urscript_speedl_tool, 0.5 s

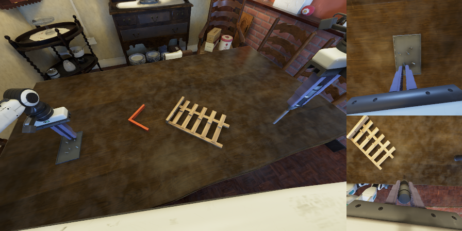R 412 314 301, 0 100 0, 98 0 19, 29. L -494 564 307, 0 100 0, -93 0 -37, 10. Base. Head -7 53. Camera 595, 0 80 61, 100 0 0

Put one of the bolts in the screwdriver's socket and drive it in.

speedl(in_tool([0.000, 0.000, 0.000, 0.00, 0.00, 0.00]), a=5) # right
rq_move(255) # right
speedl(in_tool([-0.001, 0.000, 0.005, 0.00, 0.00, 0.00]), a=5) # left
rq_move(235) # left
set_base([0.000, 0.000, 0.000])
set_head([0.00, 0.00])
